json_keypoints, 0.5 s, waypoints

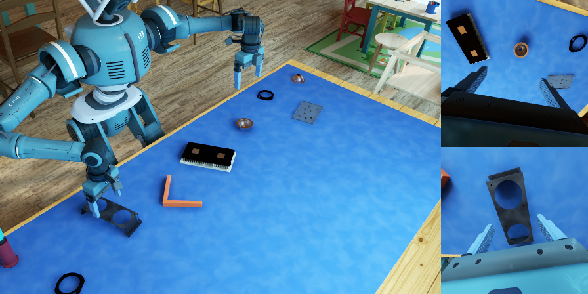R 382 -332 76, 0 0 -100, 25 -97 0, 90. L 410 310 257, 0 0 -100, 0 100 0, 110. Base. Camera 1223 -737 1056, -51 56 -65, 73 68 2
{"right": {"points": [381.9, -332.6, 195.8, 368.4, -278.8, 76.0, 395.9, -385.4, 75.6]}, "left": {"points": [410.1, 310.1, 377.1, 410.3, 374.9, 257.0, 410.4, 244.9, 257.2]}, "base": [0.0, 0.0, 0.000]}

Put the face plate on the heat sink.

{"right": {"points": [386.4, -331.9, 161.0, 372.0, -278.4, 41.1, 399.4, -384.9, 40.8]}, "left": {"points": [410.3, 309.8, 377.1, 410.6, 374.6, 257.0, 410.7, 244.6, 257.2]}, "base": [0.0, 0.1, 0.000]}
